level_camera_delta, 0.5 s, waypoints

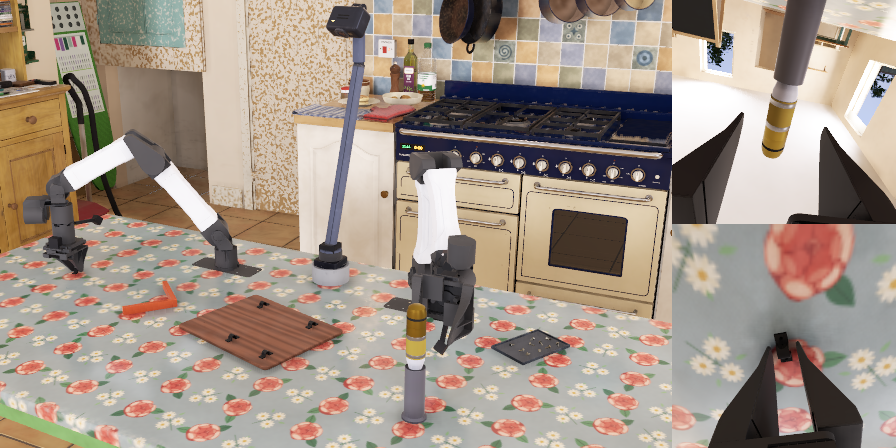R -719 826 2099, -2 100 -2, 95 1 -30, 24. L 176 708 1422, -45 4 -89, 89 1 -45, 75. Camera 1600, 0 32 95, 100 1 0

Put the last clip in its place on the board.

R500500500500500500492 L499500499500500500499
